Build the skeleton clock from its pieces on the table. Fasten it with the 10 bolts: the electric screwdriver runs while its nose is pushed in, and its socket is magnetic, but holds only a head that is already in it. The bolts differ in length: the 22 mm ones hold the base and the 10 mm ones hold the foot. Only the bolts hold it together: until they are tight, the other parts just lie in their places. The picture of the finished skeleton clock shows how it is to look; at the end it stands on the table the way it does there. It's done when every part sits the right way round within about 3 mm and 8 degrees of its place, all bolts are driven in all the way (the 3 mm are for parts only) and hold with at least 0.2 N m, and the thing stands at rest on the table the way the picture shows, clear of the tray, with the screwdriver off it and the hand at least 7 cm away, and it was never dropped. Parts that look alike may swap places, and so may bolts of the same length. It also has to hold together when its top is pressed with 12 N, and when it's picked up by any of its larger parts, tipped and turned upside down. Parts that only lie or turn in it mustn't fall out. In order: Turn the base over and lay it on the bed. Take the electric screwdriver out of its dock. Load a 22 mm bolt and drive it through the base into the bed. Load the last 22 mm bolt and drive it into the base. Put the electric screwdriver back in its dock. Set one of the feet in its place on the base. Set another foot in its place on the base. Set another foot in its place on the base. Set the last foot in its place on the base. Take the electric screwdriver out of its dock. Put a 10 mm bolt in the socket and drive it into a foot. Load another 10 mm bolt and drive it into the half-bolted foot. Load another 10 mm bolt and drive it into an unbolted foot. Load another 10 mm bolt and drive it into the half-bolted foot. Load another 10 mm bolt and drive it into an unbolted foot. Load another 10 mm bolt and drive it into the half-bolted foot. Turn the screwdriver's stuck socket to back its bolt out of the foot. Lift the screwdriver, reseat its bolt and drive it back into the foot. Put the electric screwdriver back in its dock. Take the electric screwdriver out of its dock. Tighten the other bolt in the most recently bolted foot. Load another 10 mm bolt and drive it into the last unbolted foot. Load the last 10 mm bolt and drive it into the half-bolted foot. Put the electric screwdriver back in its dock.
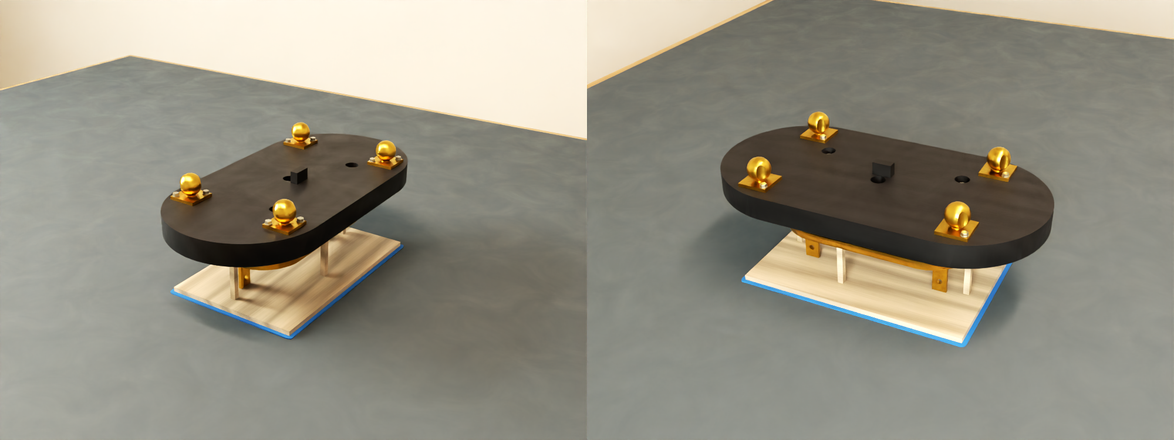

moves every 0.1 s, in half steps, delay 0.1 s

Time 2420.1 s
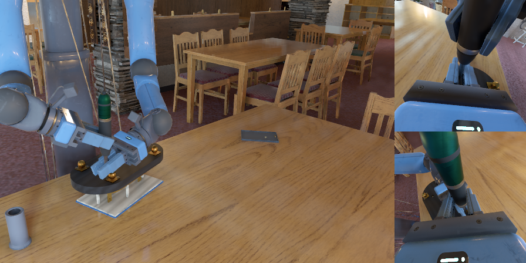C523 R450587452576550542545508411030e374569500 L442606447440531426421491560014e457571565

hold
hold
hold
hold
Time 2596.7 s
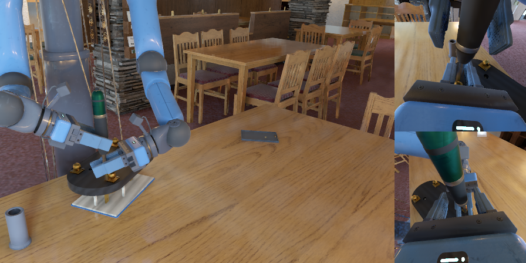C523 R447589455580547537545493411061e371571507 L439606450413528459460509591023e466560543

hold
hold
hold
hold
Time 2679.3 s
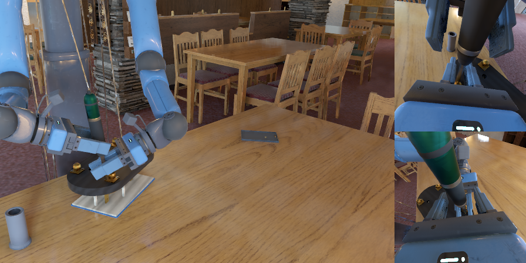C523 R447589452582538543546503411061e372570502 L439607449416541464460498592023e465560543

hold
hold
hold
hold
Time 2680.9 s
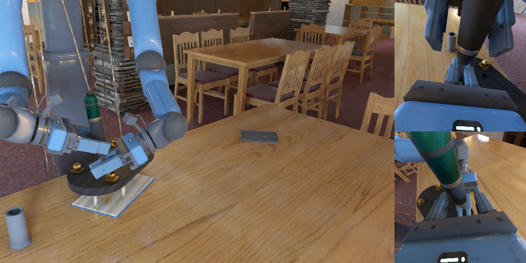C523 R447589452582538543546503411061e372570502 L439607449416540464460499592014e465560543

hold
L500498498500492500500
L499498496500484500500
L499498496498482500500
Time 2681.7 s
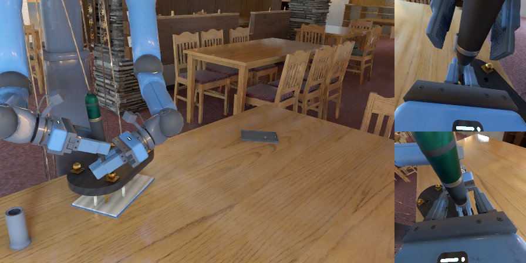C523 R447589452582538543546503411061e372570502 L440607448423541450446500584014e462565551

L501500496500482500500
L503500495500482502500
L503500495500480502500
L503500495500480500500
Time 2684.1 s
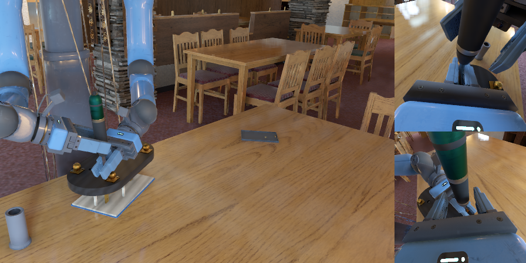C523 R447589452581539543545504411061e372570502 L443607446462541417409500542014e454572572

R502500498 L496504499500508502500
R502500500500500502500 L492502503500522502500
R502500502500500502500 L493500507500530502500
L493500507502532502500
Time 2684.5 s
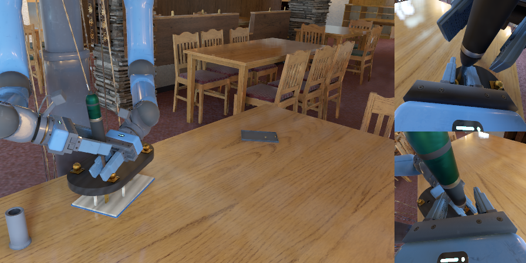C523 R447589452581540544545506411061e372570501 L443607445455541420413499549023e455572569

L493500505503532504500
L491500507503532504500
L493500507502532502500
L493498507502532502500
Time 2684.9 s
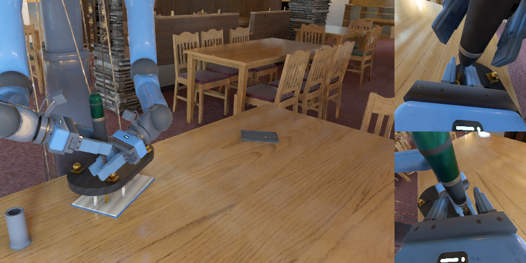C523 R448589452580541544545506411061e373570501 L441607446437540434427497568023e458569561

L493498507502532502500
L493500507502532502500
L495500507503532504500
L495500507503532504500
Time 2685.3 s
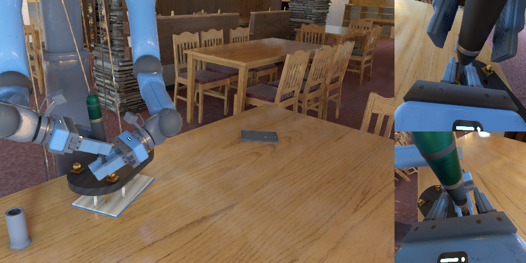C523 R448589452580541544545506411061e373570501 L440607448422540451445495584023e463564550

L497498507502524502500
hold
hold
hold
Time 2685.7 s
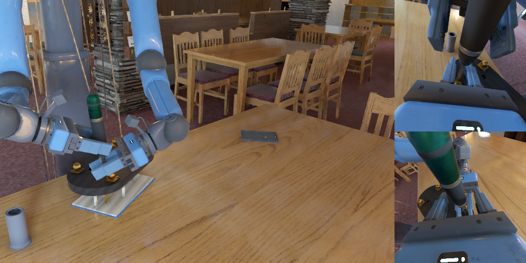C523 R448589452580541544545506411061e373570501 L439607449415539465460494591023e466559541

hold
hold
hold
hold
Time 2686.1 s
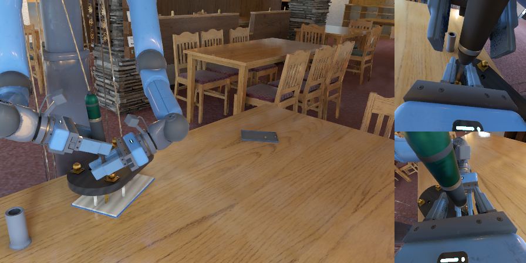C523 R448589452580541544545506411061e373570501 L439607449415539465460494591023e466559541

hold
hold
hold
hold
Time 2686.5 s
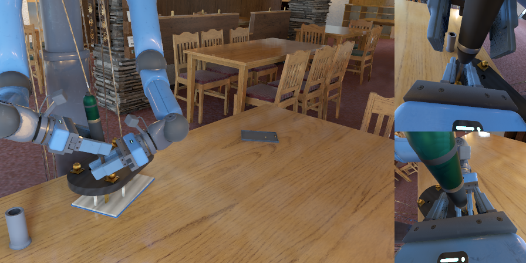C523 R448589452580541544545506411061e373570501 L439607449415539465460494591023e466559541

hold
hold
hold
hold
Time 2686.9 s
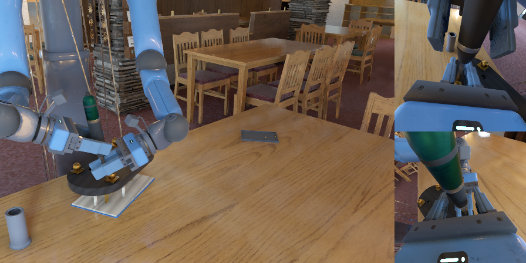C523 R448589452580541544545506411061e373570501 L439607449415539465460494591023e466559541

hold
hold
hold
hold
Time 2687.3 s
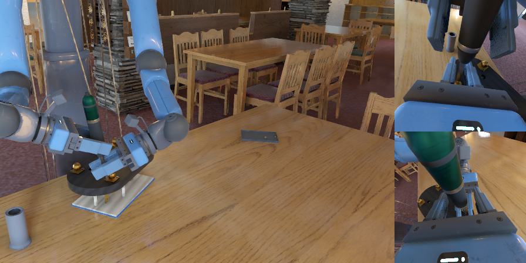C523 R448589452580541544545506411061e373570501 L439607449415539465460494591023e466559541

hold
hold
hold
hold
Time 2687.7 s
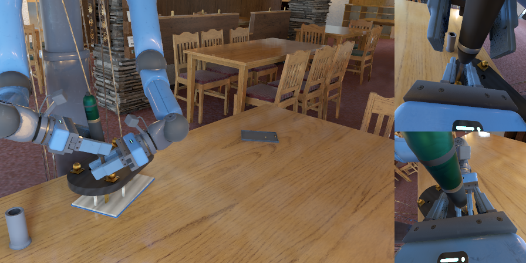C523 R448589452580541544545506411061e373570501 L439607449415539465460494591023e466559541

hold
hold
hold
hold
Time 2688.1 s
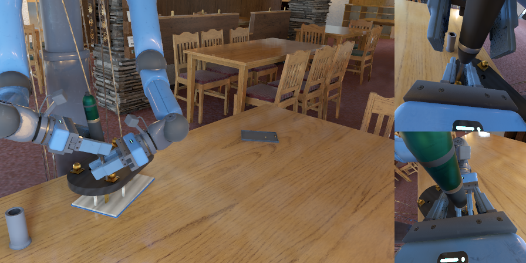C523 R448589452580541544545506411061e373570501 L439607449415539465460494591023e466559541

hold
hold
hold
hold
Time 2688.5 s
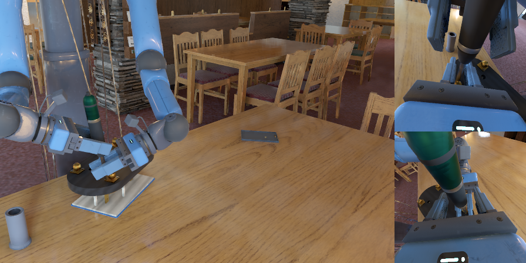C523 R448589452580541544545506411061e373570501 L439607449415539465460494591023e466559541

hold
hold
hold
L500500500498500500503
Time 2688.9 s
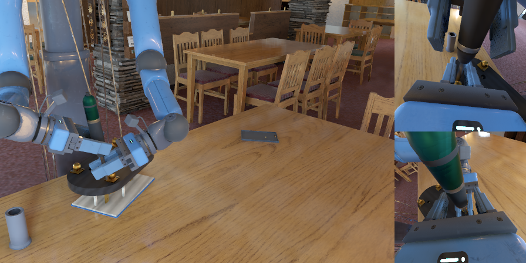C523 R448589452580541544545506411061e373570501 L439607449415539465460494591023e466559541

hold
L500498500
L500498500502500500474
hold
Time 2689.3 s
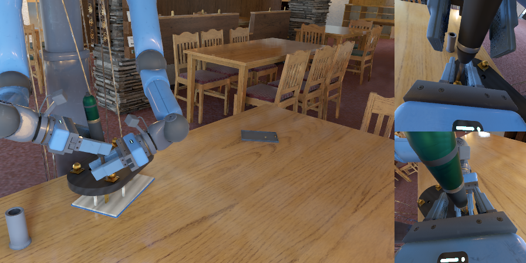C523 R448589452580541544545506411061e373570501 L439607449415539465460494591026e466559541

hold
hold
hold
hold
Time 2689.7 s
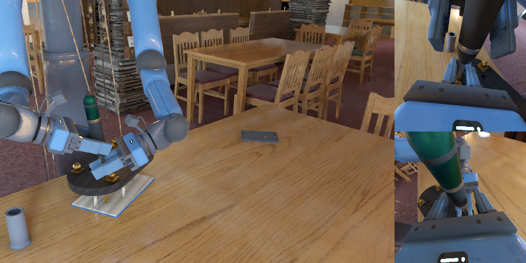C523 R448589452580541544545506411061e373570501 L439607449415539465460494591015e466559541

hold
L500500500500500500500
hold
L500500498502494500500
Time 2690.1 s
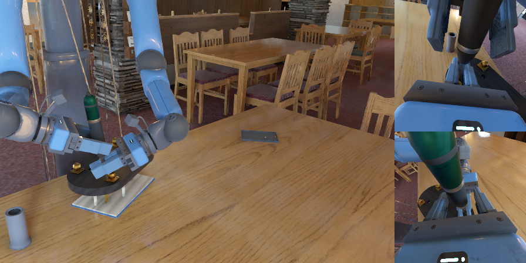C523 R448589452580541544545506411061e373570501 L439607449415539465460495592014e466559541

L501500496502486500500
L501500494500482500500
L503500493500480500500
L503498495500480500500
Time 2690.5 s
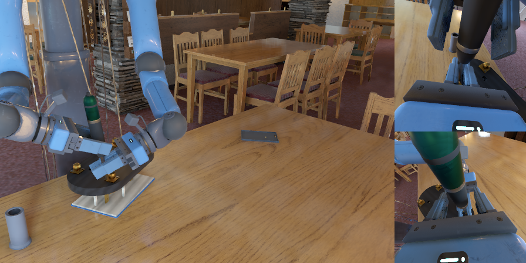C523 R448589452580541544545506411061e373570501 L439607448418539458453495588014e464562546

L503500495502480500500
L503500493502480502500
L503500495502480502500
L503500495502480502500
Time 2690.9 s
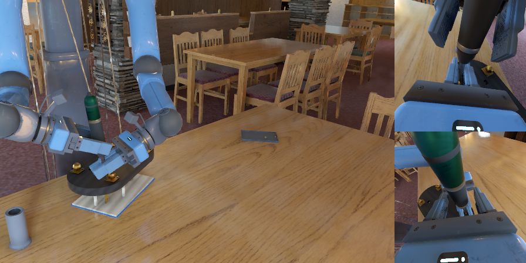C523 R448589452580541544545506411061e373570501 L440607447425539446440495580014e462566553

L503500495502480502500
L503500493502480502500
L503500493502480502500
L503500493503480504500
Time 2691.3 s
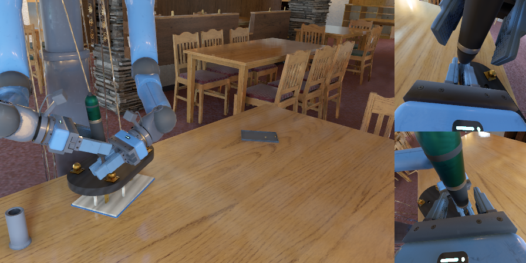C523 R448589452580541544545506411061e373570501 L441607447434539436429496570014e459569560

L503500493505480503500
L505500495504480501500
L505500495503480504500
L505500495503482504500
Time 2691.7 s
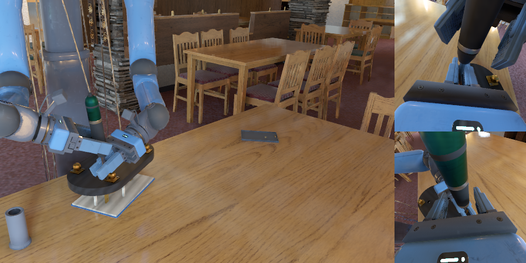C523 R448589452580541544545506411061e373570501 L442607446445540427419496559014e456571565

L506502497503482504500
L506502497503480504500
L505502495503480504500
L504502497503486506500
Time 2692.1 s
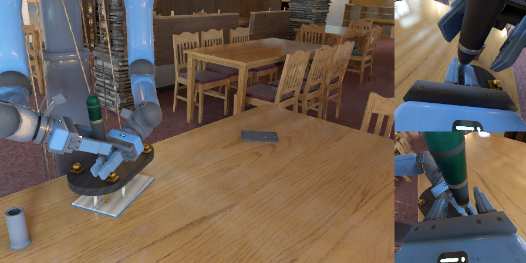C523 R447589452580540544545506411061e372570501 L443607445455539420412497547014e454572570

hold
hold
hold
hold
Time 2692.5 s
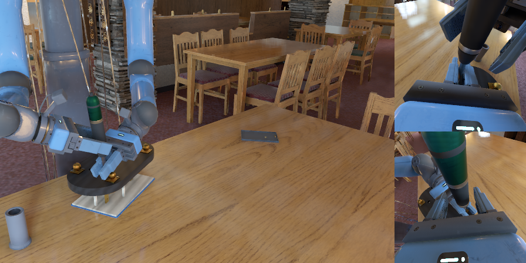C523 R448589452580541544545506411061e373570501 L443607445460539417409497542015e454572571

hold
hold
L502500500503500504514
L500500498503500504509
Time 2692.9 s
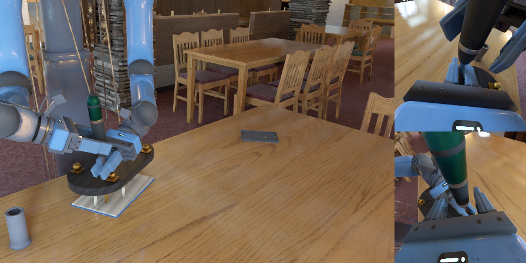C523 R448589452580540544545506411061e373570501 L443607445460539417409497542014e454572571

hold
hold
hold
L500500498
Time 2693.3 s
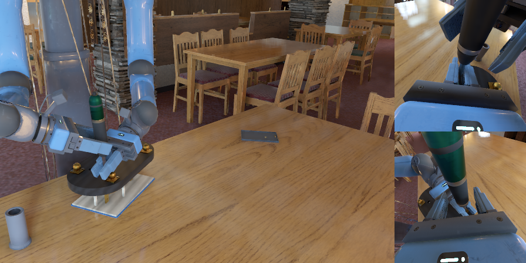C523 R448589452580541544545506411061e373570501 L443607445460539417409497542014e454572571

hold
hold
hold
hold
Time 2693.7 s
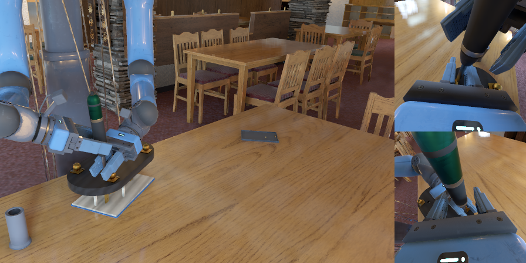C523 R448589452580541544545506411061e373570501 L443607445460539417409495542023e454572571

hold
hold
L498500500500504500500
L496502501500518500500
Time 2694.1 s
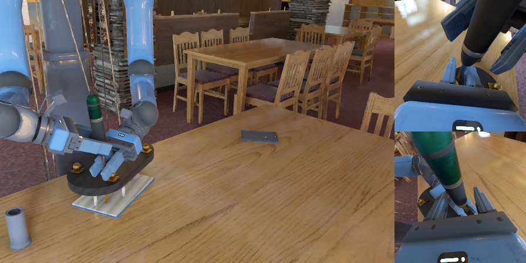C523 R448589452580541544545506411061e373570501 L443607445460539417409495542023e454572571

L492500501500528502500
L492498503500532502500
L493498505500532500500
L493498507500532500500
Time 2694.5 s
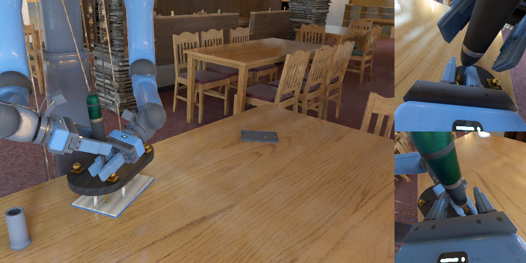C523 R448589452580541544545506411061e373570501 L442607445445539426418494557023e456571565

L491498507500532500500
L491498507500532500500
L493500507502532500500
L495500509502532500500
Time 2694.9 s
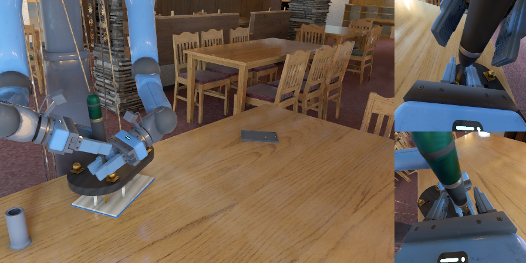C523 R448589452580541544545506411061e373570501 L440607447429539441434495575023e460567556

L495500509500532502500
L495502509502532502500
L497500509502528500500
hold
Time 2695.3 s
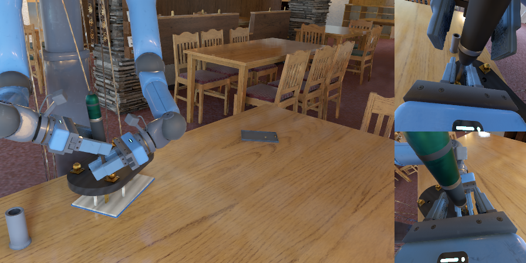C523 R448589452580541544545506411061e373570501 L439607448417538460454494589023e465561545

L498500502
hold
hold
L500498500500502500500
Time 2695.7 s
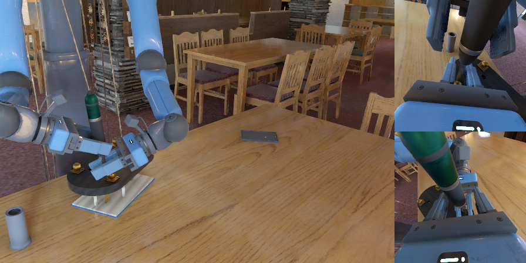C523 R448589452580541544545506411061e373570501 L439607449415539465460494591023e466559542

hold
L500500498500500500500
hold
hold
